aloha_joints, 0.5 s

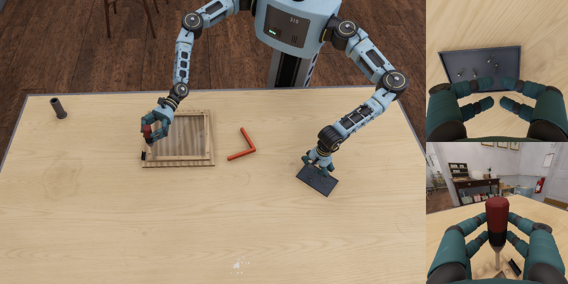R joints 82 27 -109 58 -20 -28 -147, 798 -197 948, 98 9 -16, 9 -100 0, 25, tips 18 -20 131, 19 21 130, -19 21 130, -19 -20 131. L joints 70 68 -87 92 82 -75 104, 471 383 797, 0 -1 -100, -18 -98 1, 8, tips 19 12 109, 19 -12 109, -19 -12 109, -19 12 109. Torso joints 658. Base. Camera 1314 446 1995, -49 -33 -81, -57 82 1
[1.216, 1.191, -1.511, 1.604, 1.432, -1.303, 1.821, 0.07, 0.019, 0.012, 0.109, 0.019, -0.012, 0.109, -0.019, -0.012, 0.109, -0.019, 0.012, 0.109, 1.431, 0.472, -1.903, 1.012, -0.344, -0.489, -2.574, 0.23, 0.018, -0.020, 0.131, 0.019, 0.021, 0.130, -0.019, 0.021, 0.130, -0.019, -0.020, 0.131, 0.658, 0.000, 0.000, 0.000]

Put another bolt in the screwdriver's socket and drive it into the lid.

[1.216, 1.188, -1.512, 1.601, 1.432, -1.304, 1.821, 0.07, 0.019, 0.012, 0.109, 0.019, -0.012, 0.109, -0.019, -0.013, 0.109, -0.019, 0.012, 0.109, 1.375, 0.444, -1.880, 0.951, -0.431, -0.481, -2.511, 0.09, 0.019, 0.004, 0.121, 0.020, -0.017, 0.107, -0.018, -0.018, 0.107, -0.018, 0.017, 0.110, 0.658, 0.000, 0.000, 0.000]
